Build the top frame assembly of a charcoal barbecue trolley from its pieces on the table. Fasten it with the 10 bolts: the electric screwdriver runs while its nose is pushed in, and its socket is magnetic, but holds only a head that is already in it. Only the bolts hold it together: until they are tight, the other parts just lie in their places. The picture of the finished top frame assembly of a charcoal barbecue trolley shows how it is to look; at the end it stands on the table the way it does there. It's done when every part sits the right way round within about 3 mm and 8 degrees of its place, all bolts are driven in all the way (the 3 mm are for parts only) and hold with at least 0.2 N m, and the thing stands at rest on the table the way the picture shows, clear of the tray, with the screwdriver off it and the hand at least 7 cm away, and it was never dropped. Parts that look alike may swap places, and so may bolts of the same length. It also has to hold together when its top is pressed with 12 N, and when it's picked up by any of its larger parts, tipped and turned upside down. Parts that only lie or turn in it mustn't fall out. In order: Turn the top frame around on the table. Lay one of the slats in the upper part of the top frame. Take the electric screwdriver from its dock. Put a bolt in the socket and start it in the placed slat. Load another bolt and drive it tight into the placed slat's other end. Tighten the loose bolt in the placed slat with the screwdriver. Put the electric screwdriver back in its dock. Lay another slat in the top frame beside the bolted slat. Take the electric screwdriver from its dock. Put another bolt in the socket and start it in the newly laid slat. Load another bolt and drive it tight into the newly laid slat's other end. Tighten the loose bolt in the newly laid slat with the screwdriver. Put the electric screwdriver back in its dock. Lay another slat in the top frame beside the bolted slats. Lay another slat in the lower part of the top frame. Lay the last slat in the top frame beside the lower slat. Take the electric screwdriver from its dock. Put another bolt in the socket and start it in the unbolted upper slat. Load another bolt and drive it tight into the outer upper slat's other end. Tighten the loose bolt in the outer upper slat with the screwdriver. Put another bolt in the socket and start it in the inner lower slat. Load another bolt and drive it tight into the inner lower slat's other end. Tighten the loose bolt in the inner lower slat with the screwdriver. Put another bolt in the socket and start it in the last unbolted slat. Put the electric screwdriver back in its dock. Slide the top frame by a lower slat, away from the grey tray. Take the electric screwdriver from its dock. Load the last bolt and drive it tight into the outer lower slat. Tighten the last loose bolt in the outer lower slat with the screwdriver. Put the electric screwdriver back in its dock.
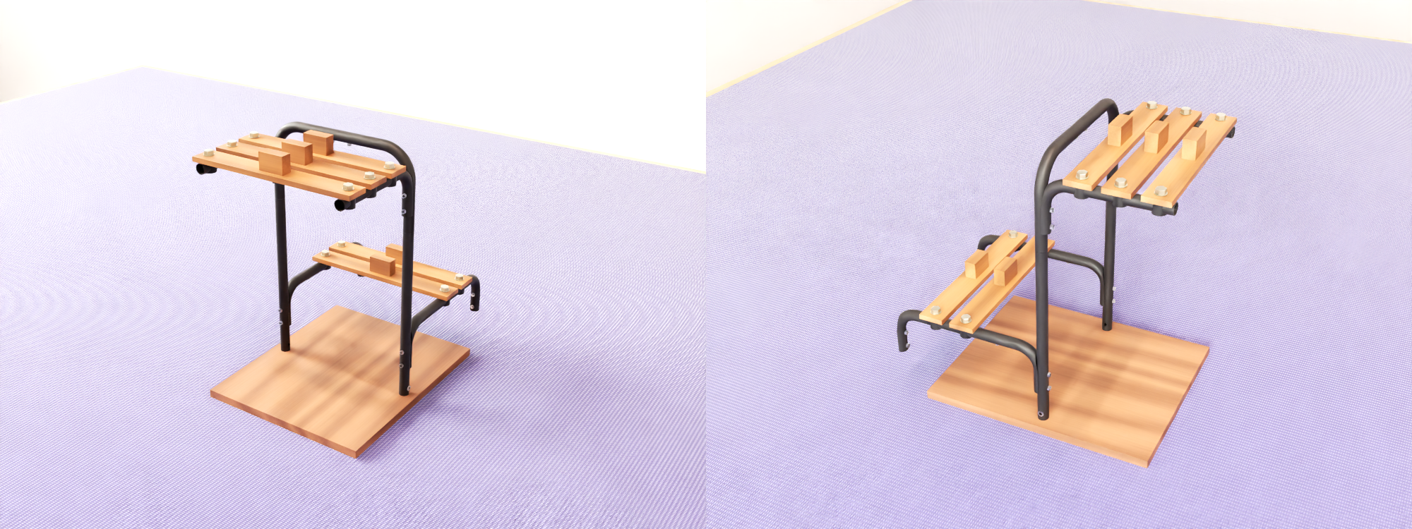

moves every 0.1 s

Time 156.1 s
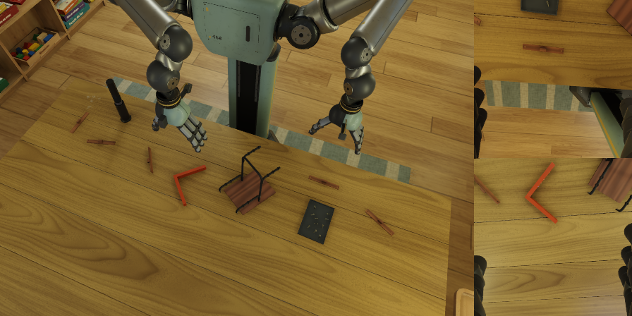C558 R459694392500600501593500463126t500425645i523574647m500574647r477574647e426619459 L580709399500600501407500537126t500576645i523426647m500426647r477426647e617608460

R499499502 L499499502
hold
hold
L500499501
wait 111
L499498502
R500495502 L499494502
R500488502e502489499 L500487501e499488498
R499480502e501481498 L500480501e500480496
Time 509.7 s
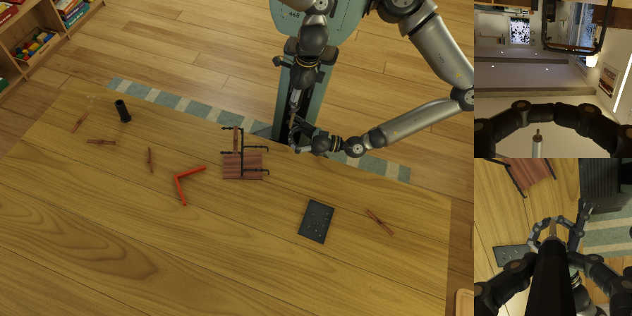C558 R548689421498600501543500590021t500479644i523577645m500518645r477578645e487593453 L547733418402500520480501402000t500508628i523420644m500496629r477414642e675679417

hold
hold
hold
hold
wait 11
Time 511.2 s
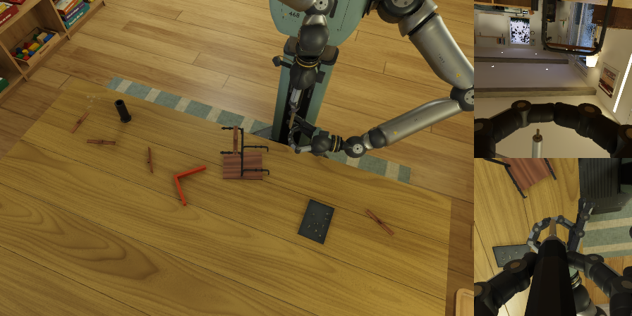C558 R548689421498600501543500590021t500479644i523577645m500518645r477578645e487593453 L547733418402500520480501402000t500508628i523420644m500496629r477414642e675679417

hold
hold
hold
hold
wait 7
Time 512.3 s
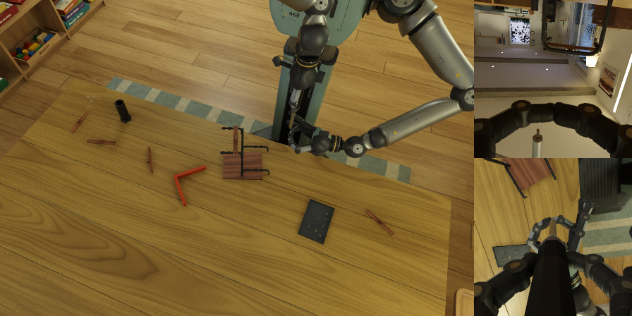C558 R548689421498600501543500590021t500479644i523577645m500518645r477578645e487593453 L547733418402500520480501402000t500508628i523420644m500496629r477414642e675679417

hold
hold
hold
hold
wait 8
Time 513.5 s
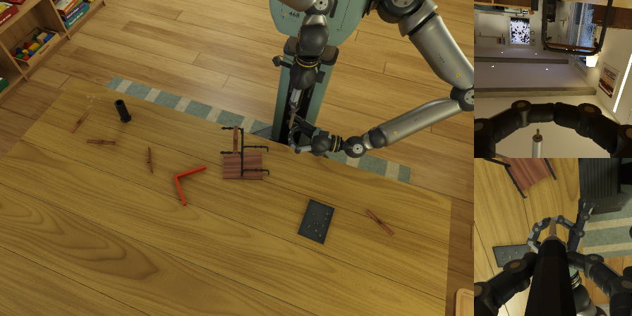C558 R548689421498600501543500590021t500479644i523577645m500518645r477578645e487593453 L547733418402500520480501402000t500508628i523420644m500496629r477414642e675679417

hold
hold
hold
hold
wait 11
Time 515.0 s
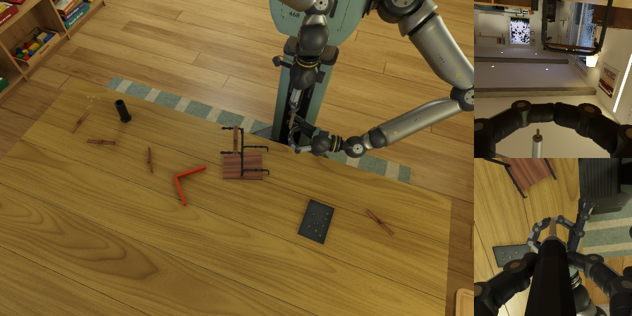C558 R548689421498600501543500590021t500479644i523577645m500518645r477578645e487593453 L547733418402500520480501402000t500508628i523420644m500496629r477414642e675679417

hold
hold
hold
hold
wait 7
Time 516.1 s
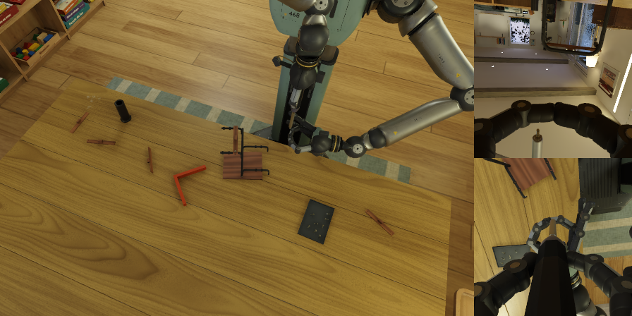C558 R548689421498600501543500590021t500479644i523577645m500518645r477578645e487593453 L547733418402500520480501402000t500508628i523420644m500496629r477414642e675679417

hold
R498499502 L500499501t500499500i500499500m500502499r500495497
R494498503 L505500498501500497500t500498500m500503499
R487497504 L511503494502500494500t500498499i500498500
R478498506500498500500 L519506488503499490500t500499499i500493496m500501499r500496497
